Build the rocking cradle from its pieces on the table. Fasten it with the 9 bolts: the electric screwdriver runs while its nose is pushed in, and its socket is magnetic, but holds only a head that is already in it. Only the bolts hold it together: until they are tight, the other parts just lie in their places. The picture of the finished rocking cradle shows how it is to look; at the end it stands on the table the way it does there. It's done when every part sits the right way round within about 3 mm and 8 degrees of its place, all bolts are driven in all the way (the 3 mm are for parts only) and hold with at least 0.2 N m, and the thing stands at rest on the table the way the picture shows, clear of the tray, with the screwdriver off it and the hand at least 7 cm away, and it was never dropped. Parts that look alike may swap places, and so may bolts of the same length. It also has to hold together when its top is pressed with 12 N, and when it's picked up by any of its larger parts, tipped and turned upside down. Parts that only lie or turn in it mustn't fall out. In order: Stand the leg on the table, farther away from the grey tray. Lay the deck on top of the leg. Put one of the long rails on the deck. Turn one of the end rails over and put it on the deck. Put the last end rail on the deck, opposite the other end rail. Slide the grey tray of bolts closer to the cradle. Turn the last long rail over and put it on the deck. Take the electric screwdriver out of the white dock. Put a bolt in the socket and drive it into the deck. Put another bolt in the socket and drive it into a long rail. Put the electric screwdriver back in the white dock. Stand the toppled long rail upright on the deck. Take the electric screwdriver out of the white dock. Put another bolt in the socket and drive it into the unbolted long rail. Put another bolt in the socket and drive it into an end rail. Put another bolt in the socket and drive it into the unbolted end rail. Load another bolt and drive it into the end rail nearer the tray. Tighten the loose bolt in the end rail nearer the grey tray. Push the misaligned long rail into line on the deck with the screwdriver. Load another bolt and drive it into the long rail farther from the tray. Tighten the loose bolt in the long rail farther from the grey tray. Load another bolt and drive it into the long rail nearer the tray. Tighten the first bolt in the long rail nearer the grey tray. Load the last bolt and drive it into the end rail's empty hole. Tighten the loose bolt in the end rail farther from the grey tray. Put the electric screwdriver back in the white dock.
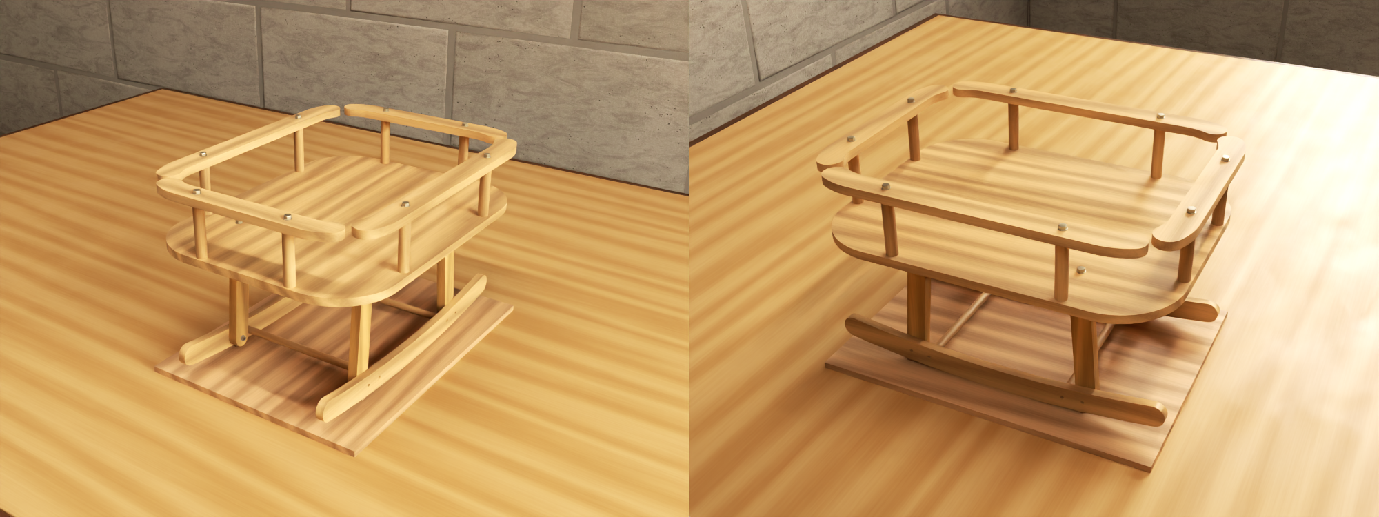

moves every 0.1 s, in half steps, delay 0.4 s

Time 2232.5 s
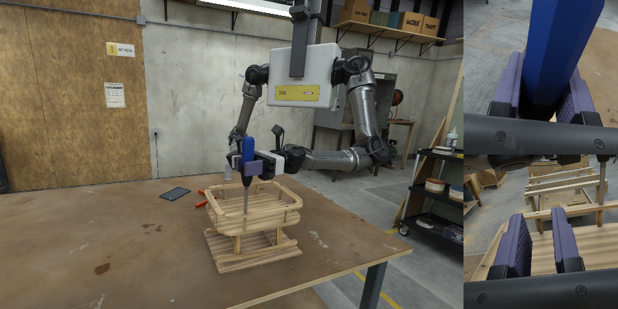C515 R518560447533483407406499467022e508559571 L503544389413501452452500588032e621543437

hold
hold
hold
hold
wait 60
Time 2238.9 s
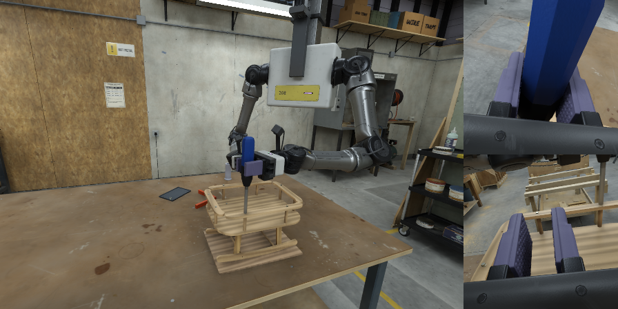C515 R518560447533483407406499467022e508559571 L503544390412501452452500588032e622543437

hold
hold
hold
hold
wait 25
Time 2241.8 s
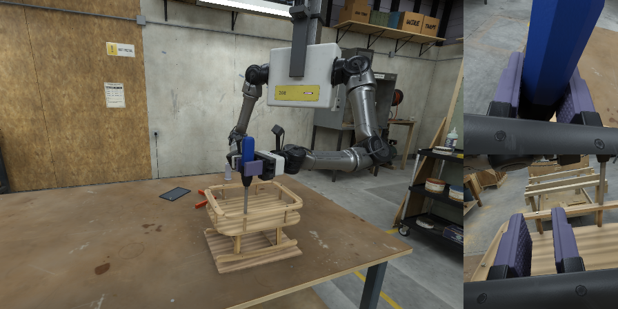C515 R518560447533483407406499467022e508559571 L503544390412501452452500588032e622543437

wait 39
R501500501499498501506 L501498499500498500500
R503498506495494513500 L500462497500492500500
R505496512492492529500 L502436496500490500500
R506494519487486545500e454486507 L499444499500494500500
R506494521484480556500
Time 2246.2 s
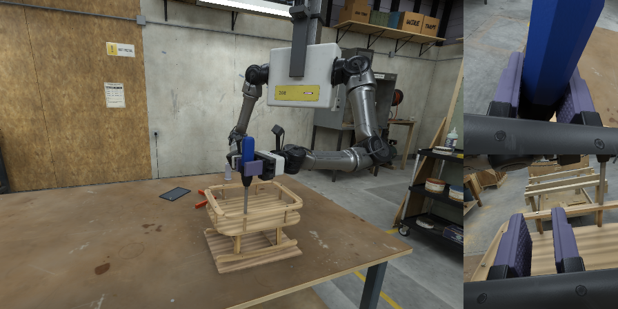C515 R518560447533483407406499466022e508559571 L503544389412501452452500588032e622543437

R503498527485476560500
R502504531483474562500
R497510532482474560500
R493518537482472560500
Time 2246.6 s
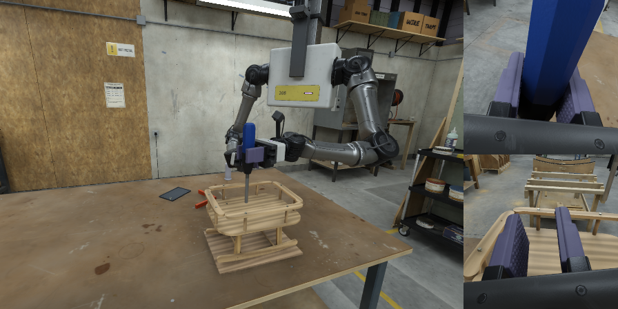C515 R520559450545486412412474460028e503558572 L504535389415502447447500585032e622539431

R487524542483470559500
R478528542485468557500 L499498499
R471532543485468557500
R461536544486466559500
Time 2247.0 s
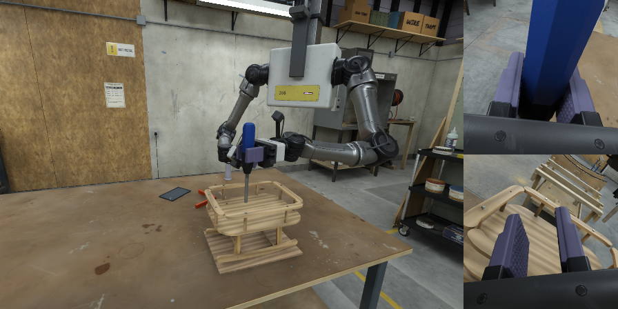C515 R520559456562498421438438452028e490552573 L503535389415502447447500585032e622539431

R453542546488464558500
R440548547488464558500
R434554550488464555500 L500498500
R430556551488464555500
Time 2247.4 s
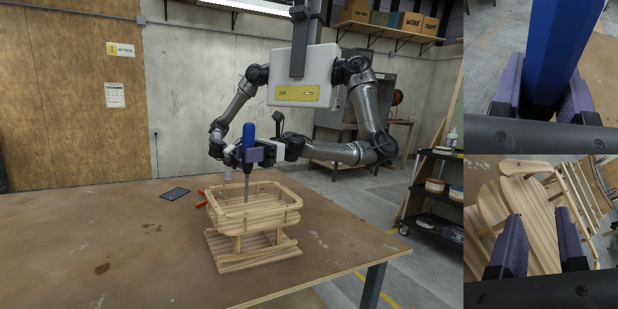C515 R515566466575523438489412453028e479546575 L503535389415502447447500585032e622539431

R426554549491466552500
R423552549492468551500
R423554544492468548500
R421556538492470545500
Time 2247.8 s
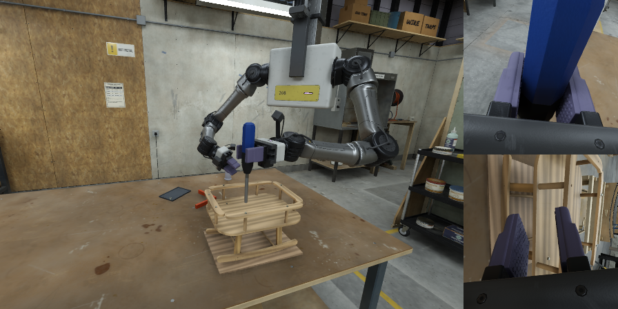C515 R502577477574550455537414465028e469538577 L503535389415502447447500585032e622539431

R415554535494472544500
R412552532495472542500
R411552530495472542500
R412552529497472541500
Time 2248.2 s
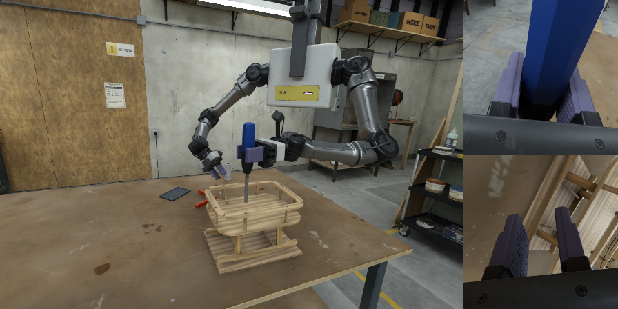C515 R485589487560573467573433484028e463531579 L503535389415502447447500585032e622539431

R414550530497470541500
R412548532498470542500
R410546532500472541500
R407544532500470541500
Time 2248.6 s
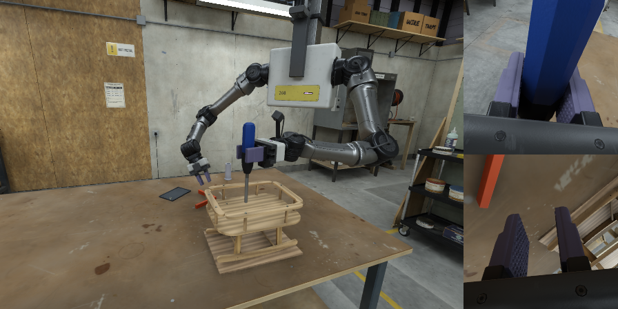C515 R466600494541588475591459504028e460528579 L503535389415502447447500585032e622539431

R407540532501468540500
R407534532504468540500
R407532532505468541500
R411530530505468538500
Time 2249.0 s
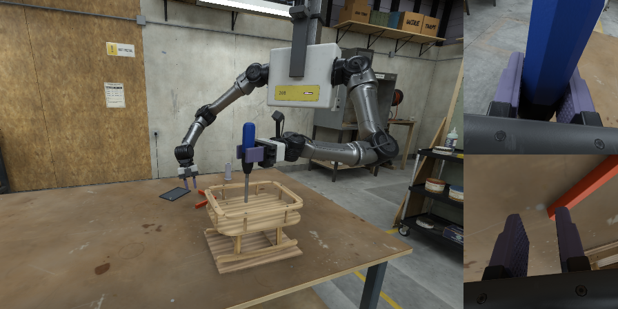C515 R447611501518596481596487526028e458526578 L503535389415502447447500585032e622539431

R431522523506474530500
R454512515505482520500
R479506506502492511500
hold
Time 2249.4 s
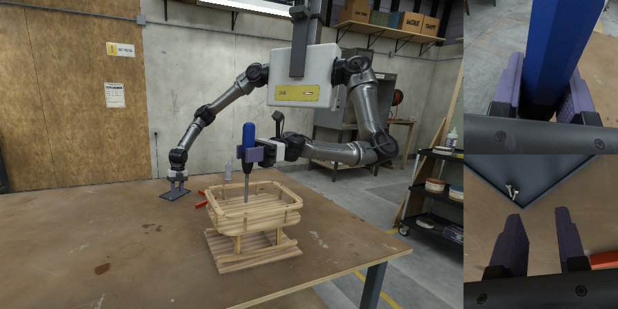C515 R429617507496599485588511546028e458526576 L503535389415502447447500585032e622539431

hold
R501500499500500500500
hold
hold
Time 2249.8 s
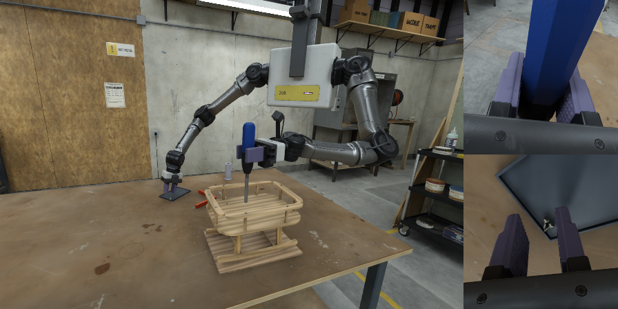C515 R418620511482597487578522559028e457526574 L503535389415502447447500585032e622539431

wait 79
R497502500500500500497
R496510501500502500508
R496516501
R496516501500502500500
R494514503500502500508
R496508501
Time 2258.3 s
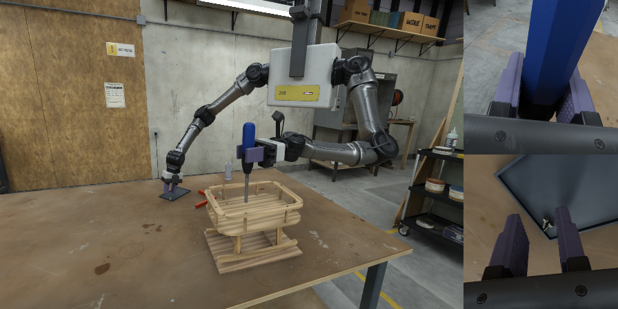C515 R419621511482597487578522559028e458526574 L503535389415502447447500585032e622539431

hold
R500500500500500500497
hold
R500500500500500500497
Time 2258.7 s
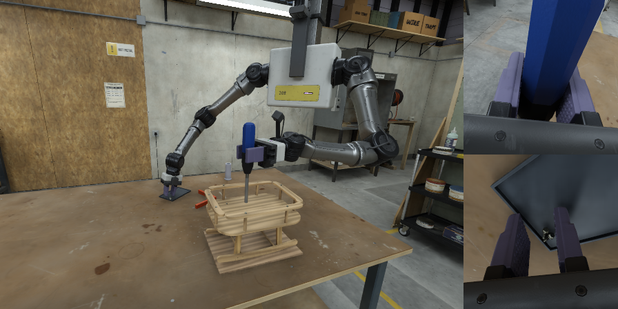C515 R417624512482597487579522558026e459528572 L503535389415502447447500585032e622539431

hold
R499500499500500500497
hold
R500498497500500500497
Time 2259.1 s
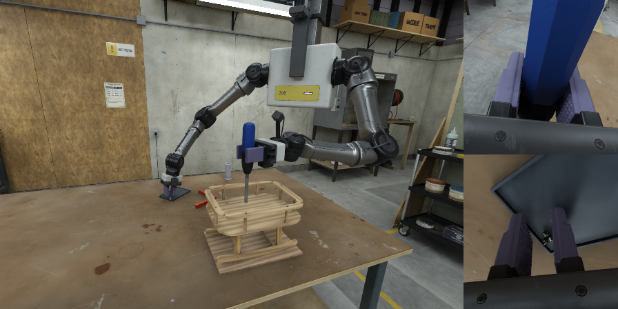C515 R417624512482597487579522557022e459529572 L503535389415502447447500585032e622539431

R500498500
R500500500
hold
hold
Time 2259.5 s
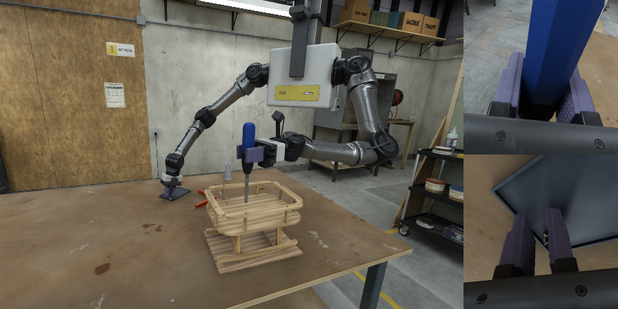C515 R417625512482597487579522557016e459529572 L503535389415502447447500585032e622539431

hold
R500500500500500500503
hold
hold
hold
